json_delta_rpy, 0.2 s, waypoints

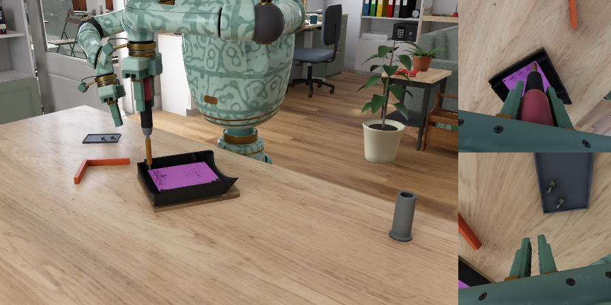R 410 -166 835, -4 26 -96, -69 -71 -16, 12. L 536 143 978, 1 -1 -100, -94 -34 0, 34. Base. Camera 1222 1035 1284, -69 -62 -37, -66 75 0

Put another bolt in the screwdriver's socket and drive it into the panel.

{"right": {"position": {"x": -2.7, "y": -13.4, "z": -4.7}, "rotation": {"roll": -5.0, "pitch": 0.9, "yaw": -10.6}}, "left": {"position": {"x": -0.7, "y": -0.3, "z": 1.2}, "rotation": {"roll": 0.6, "pitch": 0.6, "yaw": 0.1}, "grip": 0.22}, "base": {"forward": 0.0, "left": -0.4, "turn_left": 0.0}}
